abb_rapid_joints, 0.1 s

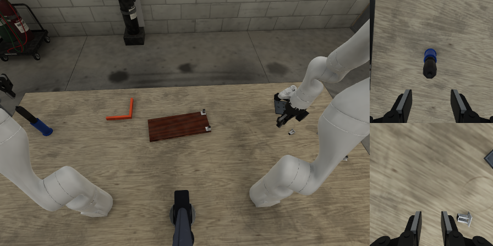R joints -30 22 -3 125 1 33 57, 354 -483 103, 1 0 -100, 50 -86 0, 26. L joints -37 26 10 77 -4 78 35, 419 667 286, 0 0 -100, 22 -98 0, 51. Camera -90 -4 813, 55 -3 -84, -5 -100 0
T_ROB_R: MoveAbsJ [-30.2,22.3,-2.7,124.8,1.2,32.7,56.9], vmax, fine, tool0;
T_ROB_R: g_MoveTo 26.0;
T_ROB_L: MoveAbsJ [-37.4,26.2,9.6,76.7,-4.4,77.6,34.6], vmax, fine, tool0;
T_ROB_L: g_MoveTo 50.7;

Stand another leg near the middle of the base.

T_ROB_R: MoveAbsJ [-34.1,24.3,2.0,120.4,-1.7,35.5,57.1], vmax, fine, tool0;
